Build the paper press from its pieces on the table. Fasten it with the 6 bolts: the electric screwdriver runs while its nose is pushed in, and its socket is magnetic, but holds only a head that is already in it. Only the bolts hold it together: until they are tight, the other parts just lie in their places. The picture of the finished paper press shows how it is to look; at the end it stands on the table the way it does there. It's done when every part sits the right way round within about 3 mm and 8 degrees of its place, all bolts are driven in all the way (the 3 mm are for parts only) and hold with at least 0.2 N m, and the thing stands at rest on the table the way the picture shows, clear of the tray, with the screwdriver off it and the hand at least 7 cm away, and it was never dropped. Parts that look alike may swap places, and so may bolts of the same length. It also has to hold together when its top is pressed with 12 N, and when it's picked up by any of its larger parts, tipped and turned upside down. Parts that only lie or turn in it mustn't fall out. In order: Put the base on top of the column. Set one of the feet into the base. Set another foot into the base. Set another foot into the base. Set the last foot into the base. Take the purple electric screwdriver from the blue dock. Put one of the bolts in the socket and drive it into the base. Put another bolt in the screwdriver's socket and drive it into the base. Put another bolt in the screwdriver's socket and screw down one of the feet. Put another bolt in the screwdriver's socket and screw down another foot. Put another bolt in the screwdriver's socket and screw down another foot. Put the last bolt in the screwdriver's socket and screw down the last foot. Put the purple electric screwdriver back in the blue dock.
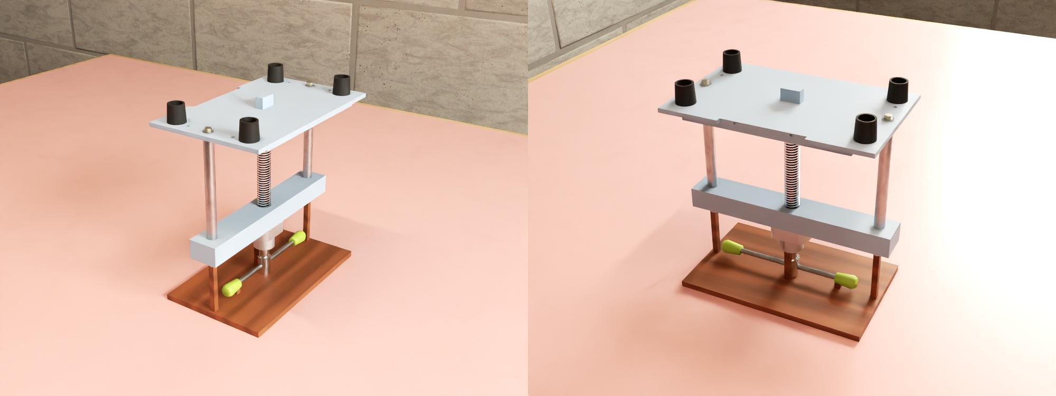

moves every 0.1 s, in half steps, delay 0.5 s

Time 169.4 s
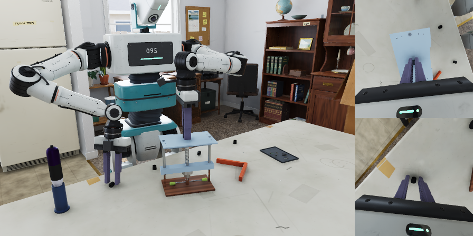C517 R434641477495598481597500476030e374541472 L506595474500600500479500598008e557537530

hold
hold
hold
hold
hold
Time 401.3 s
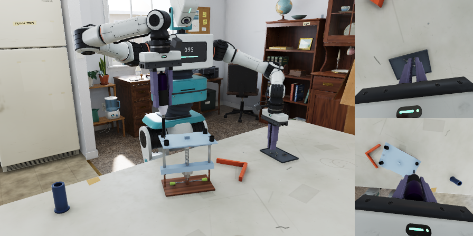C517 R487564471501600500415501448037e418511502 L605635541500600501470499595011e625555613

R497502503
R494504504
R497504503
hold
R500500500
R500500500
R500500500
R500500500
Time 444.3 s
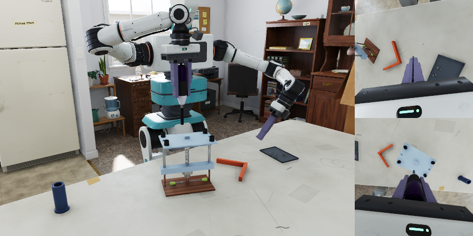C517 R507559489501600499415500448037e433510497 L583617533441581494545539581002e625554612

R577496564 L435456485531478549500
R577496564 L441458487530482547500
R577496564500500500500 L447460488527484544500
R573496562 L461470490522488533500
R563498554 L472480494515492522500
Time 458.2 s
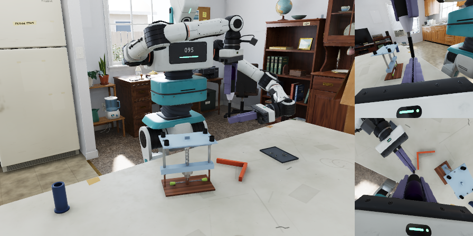C517 R553566527500600501451501413037e481508505 L551594525402515484484500599001e618568610

R498498499500446500500
R498498499500456500500
R500498500500478500500
hold
hold
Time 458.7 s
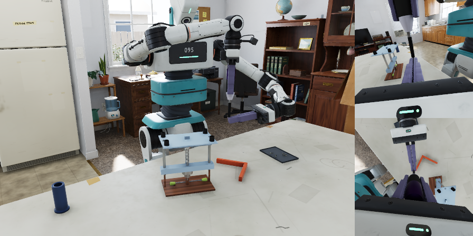C517 R552566527500600501500501400037e481510504 L551594525402515484484500599001e618568610

hold
hold
hold
hold
hold
hold
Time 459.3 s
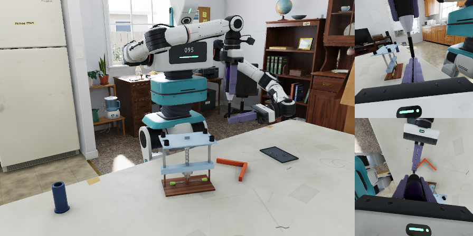C517 R552566527500600501520501402037e481511504 L551594525402515484484500599002e618568610

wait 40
L499500502500500500514
L499500502500500500510
hold
hold
hold
R498484495 L516498502
R493468489 L541496504
R480468465 L564508512503500486500
R465484439 L576526519508498467500
R455494423 L576544520513498452500
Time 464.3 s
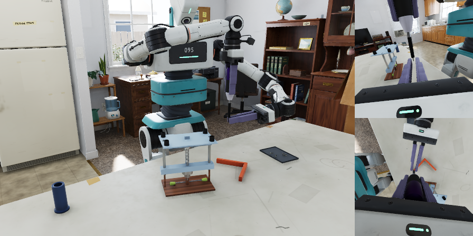C517 R552566527500600501520501402037e482511504 L551594525402515484484500599012e618568610

R453496417e440486483 L573554522516498442500e533442516
R453494417498500499500e441478487 L572560524516496436500
R453492417 L573558526515496435497
R453494417 L573558526516496436506
R455496416 L576558525516496436500
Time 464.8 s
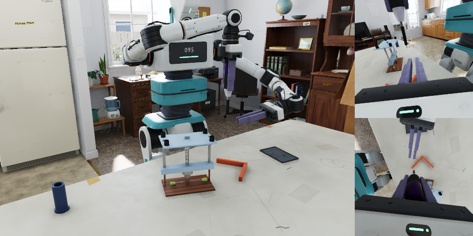C517 R546561517500600501520501402037e473510501 L566598528406531484483499599012e623561614

R458498421 L579556524515496435500
R461500431 L580554524513494434500
R472506452 L577552523512494436500
R486516474 L573550522510494442500
R495518490 L553546517508496458500
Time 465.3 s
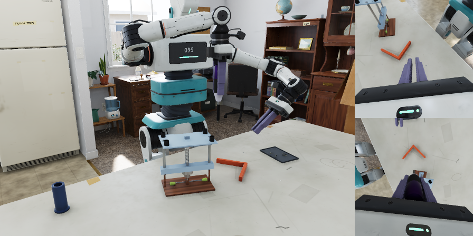C517 R534560494501600500520500402037e460508497 L586615535441580490477495597008e628548617

R501510498 L526540509504498478500
R502504501 L509532505
L501520503501500498500
R499498502 L500508500
hold
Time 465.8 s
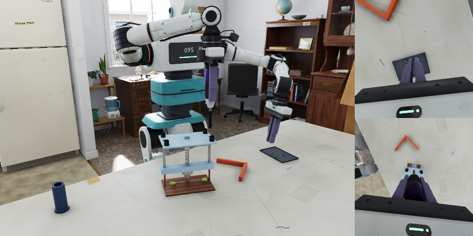C517 R526563480501600500520500402037e455511496 L606629541494600499470499595008e628546614

L500500500
hold
hold
hold
hold
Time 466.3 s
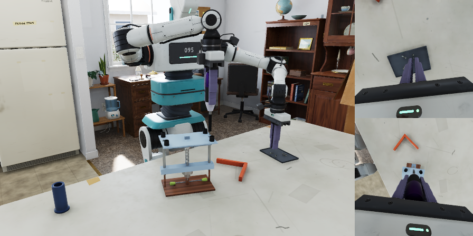C517 R526564480501600500520500402037e455511496 L609635542500600500470500595008e627548613

hold
hold
hold
hold
hold
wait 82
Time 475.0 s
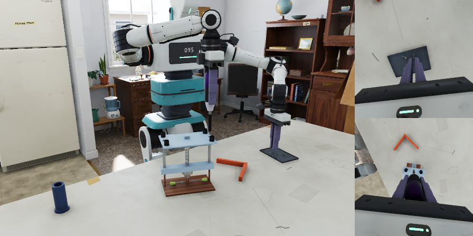C517 R526564480501600500520500402037e455511496 L609635542500600500470500595008e627548613

R499502502
R501504503
R500504500
R500502500
R499502502
hold
R500500500
hold
R500500500
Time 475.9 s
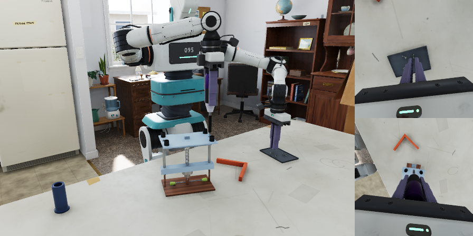C517 R526565480501600500520500402037e455512496 L609635542500600500470500595008e627548613

hold
hold
hold
hold
hold
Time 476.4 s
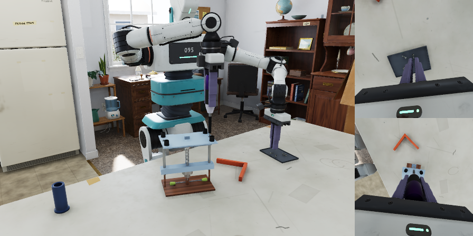C517 R526566480501600500520500402037e454512496 L609635542500600500470500595008e627548613

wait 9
R502502501
R502506501
R500508500
R500506500
R500506500
R500508500
R500510500
R500510500
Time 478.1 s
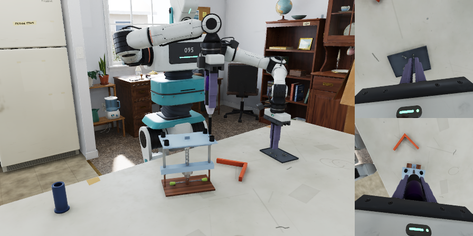C517 R526568481500600500520500402037e454513496 L609635542500600500470500595008e627548613

R500510500
R501512498
hold
hold
R500512500
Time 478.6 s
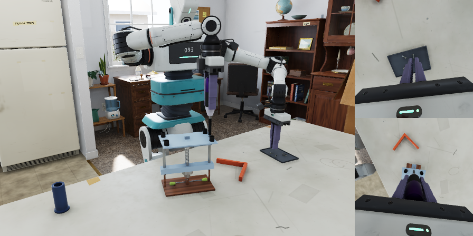C517 R526569481500600500520500402037e454514496 L609635542500600500470500595008e627548613

hold
R500512500
hold
R501512498
R501514498
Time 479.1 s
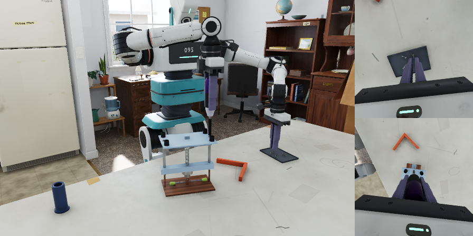C517 R526569481500600500520500402037e454514496 L609635542500600500470500595008e627548613

hold
hold
hold
hold
hold
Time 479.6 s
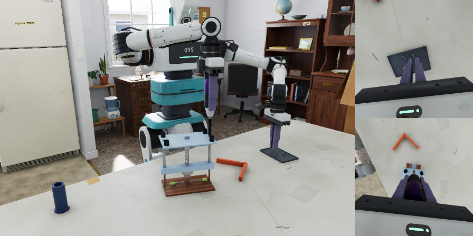C517 R526569481500600500520500402037e454514496 L609635542500600500470500595008e627548613

hold
hold
hold
Re499532496
hold
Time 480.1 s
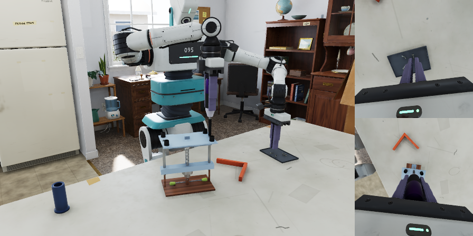C517 R526570481500600500520500402037e454514496 L609635542500600500470500595008e627548613

R500512500
hold
R500512500
R501514498
hold
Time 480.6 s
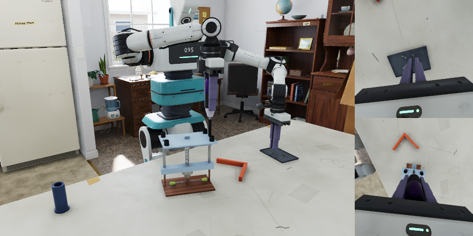C517 R526570481500600500520500402037e455517495 L609635542500600500470500595008e627548613

hold
hold
hold
hold
R500514500
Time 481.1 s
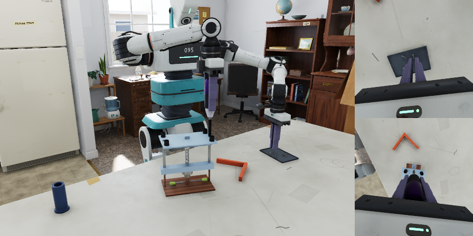C517 R526570481500600500520500402037e455518495 L609635542500600500470500595008e627548613

hold
hold
hold
R501514498
hold
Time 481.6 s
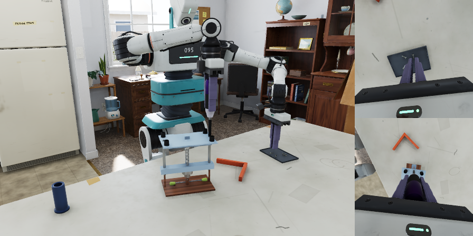C517 R526570481500600500520500402037e455518495 L609635542500600500470500595008e627548613

hold
hold
hold
R500514500
hold
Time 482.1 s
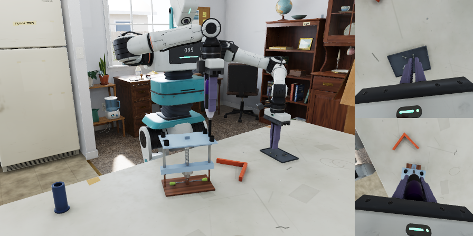C517 R526570481500600500520500402037e455518495 L609635542500600500470500595008e627548613

hold
hold
hold
hold
hold
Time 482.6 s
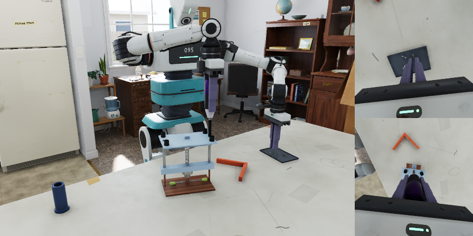C517 R526570481501600500520500402037e455518495 L609635542500600500470500595008e627548613

hold
hold
hold
hold
hold
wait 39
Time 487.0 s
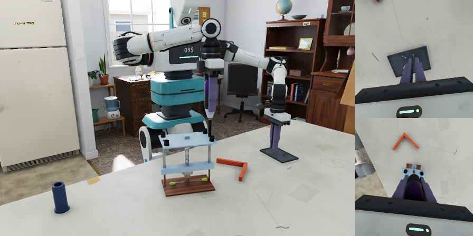C517 R526570481501600500520500402037e455518495 L609635542500600500470500595008e627548613

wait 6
L500502500
L501516498
L501530498
L498530499
L498522499
L501514498
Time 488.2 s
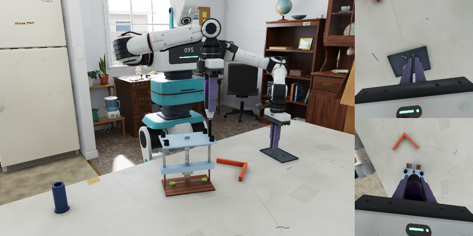C517 R526570481501600500520500402037e455518495 L609635542500600500470500595008e627548613

L503508499
L501506498
hold
L500504500
L500502500500500500492
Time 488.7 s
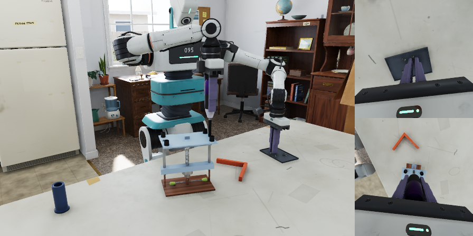C517 R526570481501600500520500402037e455518495 L608641542500600500470500595008e626551612

hold
hold
hold
hold
hold
hold
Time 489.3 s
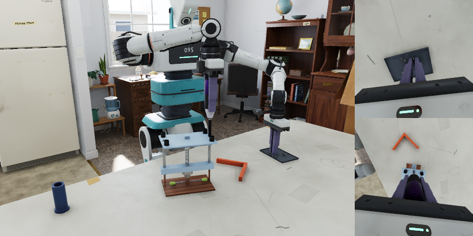C517 R526570481501600500520500402037e455518495 L608642542500600500470500595008e626551612

hold
hold
hold
hold
hold
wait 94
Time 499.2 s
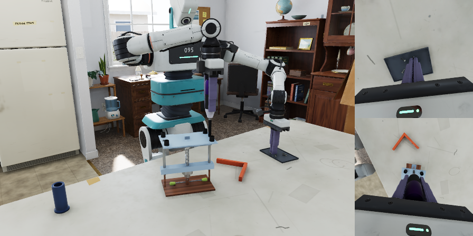C517 R526570481501600500520500402037e455518495 L608642542500600500470500595002e626551612

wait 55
R501508498 L500496500
R501490498 L498474499
R502472501 L489452496500500506500
R502464501 L464440489496502524500
R504458508e502466507 L438440482492504542500
R513462528 L423444479489506554500
R527466550e518470509 L413448475489506560500
R539478569 L411446475487506561500
R545490582 L411444475487506561500
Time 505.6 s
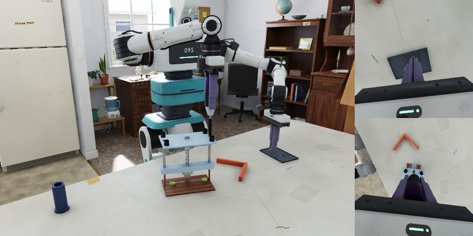C517 R527565481501600500520500402037e455516495 L603632540488599498471499596002e628548614

R547496589 L413444475487506561500
R547494589 L416442474485504560500
R548494591 L415440476484502562500
R546496591 L417440477485502560500
R543498581 L423444477486504557500
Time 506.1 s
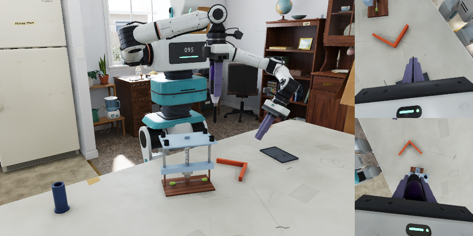C517 R534559495500600500520500402037e462509498 L582618534442581491478495597002e627551616

R537500568 L435450479487502548500e477542481
R526508545503500499500e527496514 L454462486492500535500
R515514524 L470476494494500523500
R506512508 L482486496495500513500
R501510503 L490494499499500508500
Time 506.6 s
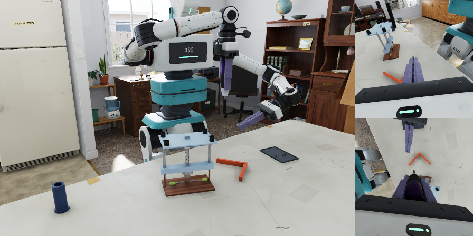C517 R548559521500600500520500402037e476506503 L557600527406531485484498599002e621563612

hold
hold
hold
L500500500
hold
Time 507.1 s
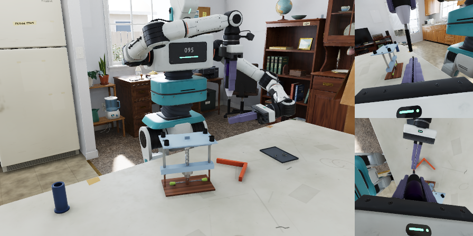C517 R551562526501600501520501402037e480507504 L552595525402515484484500599002e618568610

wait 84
R500498500
R501502503
R505508504
R505508504
R503504503
R501502503
hold
R501500503
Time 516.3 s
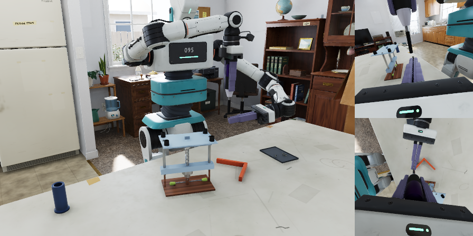C517 R551563526501600501520501402037e480507505 L551594525402514484484499599002e618568610

hold
R500500500
hold
R500500500
R500500500
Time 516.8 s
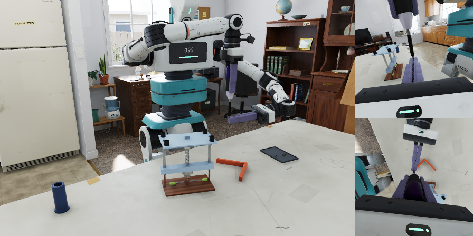C517 R552564527501600501520501402037e481508505 L551594525402514484484499599002e618568610

hold
hold
R500500500 L500498500
hold
hold
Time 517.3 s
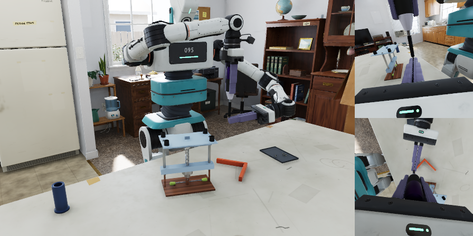C517 R552565527501600501520501402037e481508505 L551595525402514484484499599002e618568610

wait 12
R500500500500494500500
R500500500500472500500 L499498502499500502500
R500500500500454500500
R500500500500448500500 L500498500
R500500500498448499500
R500500500500446500500
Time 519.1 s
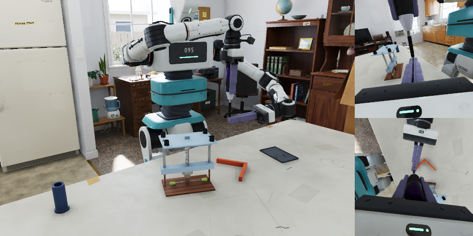C517 R552565527500600501522501402037e481508505 L552595525402515484484499599002e618568610

R500500500500446500500
R500500500500448500500
R500500500500448500500
R500500500500446500500
R500500500500446500500
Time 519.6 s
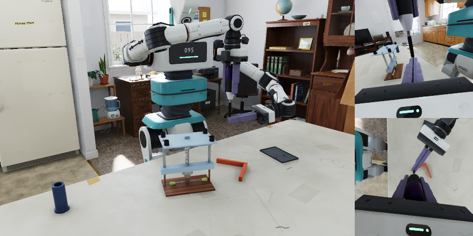C517 R552565526500600501564500423037e481510504 L551595525402514484484499599001e618568610

R500500500500446500500
R498502499500454500500
R498502499500474500500
hold
R500500500
